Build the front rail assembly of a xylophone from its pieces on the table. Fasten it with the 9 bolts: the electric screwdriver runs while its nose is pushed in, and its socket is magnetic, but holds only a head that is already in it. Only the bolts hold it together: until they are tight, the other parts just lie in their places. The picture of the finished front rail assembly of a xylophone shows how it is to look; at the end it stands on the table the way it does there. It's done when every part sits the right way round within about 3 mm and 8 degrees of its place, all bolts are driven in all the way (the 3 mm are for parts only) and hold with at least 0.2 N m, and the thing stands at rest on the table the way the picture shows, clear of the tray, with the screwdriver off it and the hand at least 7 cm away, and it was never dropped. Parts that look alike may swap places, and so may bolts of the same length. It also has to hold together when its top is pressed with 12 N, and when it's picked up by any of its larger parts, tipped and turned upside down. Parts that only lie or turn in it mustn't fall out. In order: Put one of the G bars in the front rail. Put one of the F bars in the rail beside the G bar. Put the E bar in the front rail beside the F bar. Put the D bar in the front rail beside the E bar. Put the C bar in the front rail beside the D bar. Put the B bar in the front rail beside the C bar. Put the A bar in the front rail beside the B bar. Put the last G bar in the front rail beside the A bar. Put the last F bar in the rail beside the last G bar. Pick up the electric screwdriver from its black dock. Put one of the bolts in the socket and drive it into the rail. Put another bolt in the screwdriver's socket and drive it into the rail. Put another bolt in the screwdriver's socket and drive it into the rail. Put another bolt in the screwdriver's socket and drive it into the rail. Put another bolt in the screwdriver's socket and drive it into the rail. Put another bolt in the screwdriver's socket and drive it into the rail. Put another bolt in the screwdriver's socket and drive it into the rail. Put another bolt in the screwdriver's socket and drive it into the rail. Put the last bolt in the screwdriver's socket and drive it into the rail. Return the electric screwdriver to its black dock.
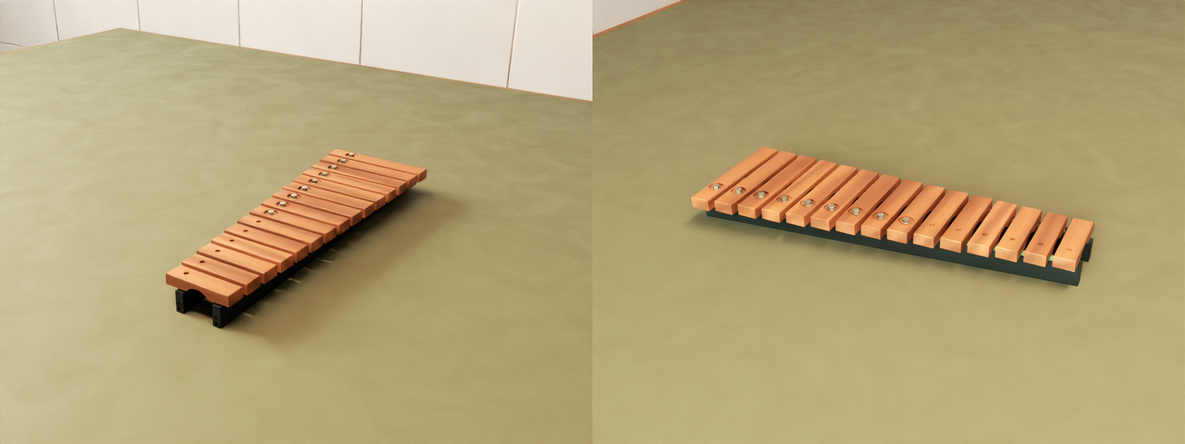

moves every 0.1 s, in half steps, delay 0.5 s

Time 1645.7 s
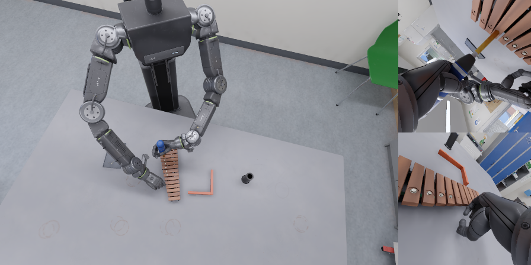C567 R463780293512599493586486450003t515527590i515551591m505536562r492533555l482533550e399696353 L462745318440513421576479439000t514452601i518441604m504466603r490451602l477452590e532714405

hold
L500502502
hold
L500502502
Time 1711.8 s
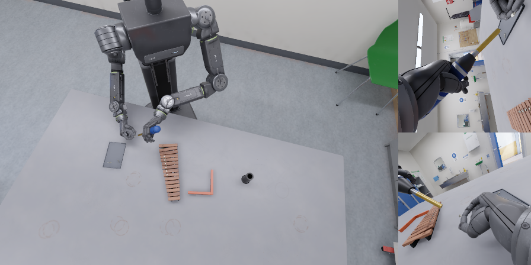C567 R426769354583535457458489410000t515535590i516546591m506537555r492535549l482534545e397727461 L455739337516547413589530533000t514453601i518440604m504466603r490451602l478453590e535725418

L497500505500500502500
hold
hold
hold
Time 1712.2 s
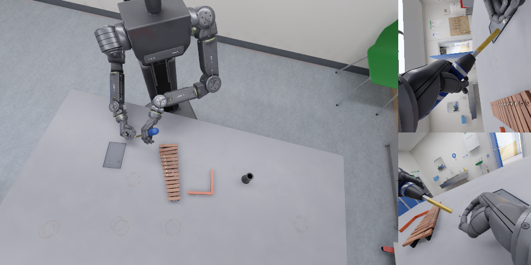C567 R426769354583534457458489410000t515535590i516546591m506537555r492535549l482534545e397727461 L453746339529556422584525548000t514453601i518440604m504466603r490451602l478453590e527727418

Ll499500500
hold
hold
hold
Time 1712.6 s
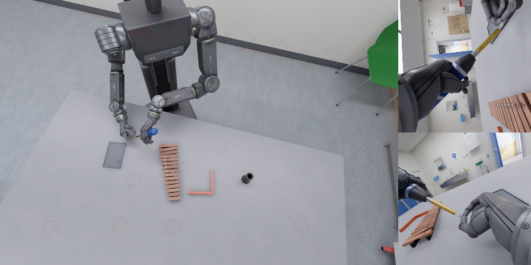C567 R426769354583534457458489410000t515535590i516546591m506537555r492535549l482534545e397727461 L452747339530556423583524549000t514453601i518440604m504466603r490451602l478453590e526727418

Ll501501500
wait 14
Lm500505497
hold
hold
hold
Lm500504498l501500500
hold
hold
hold
hold
hold
hold
hold
hold
hold
hold
Ll499500500
hold
L501498504
L498500507l500501500
L494502510
L493502512l501501500
L494502510
hold
L499500504
hold
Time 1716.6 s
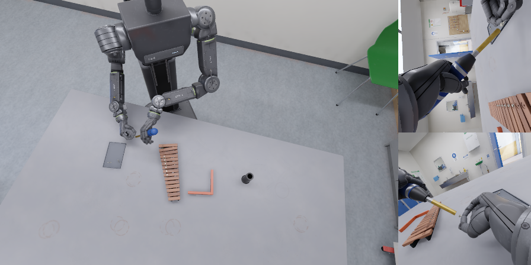C567 R426769354583534457458489410000t515535590i516546591m506537555r492535549l482534545e397727461 L452747339529556423583524549000t514453601i518440604m504467603r490451602l477452590e526727418

hold
hold
L501496504
hold
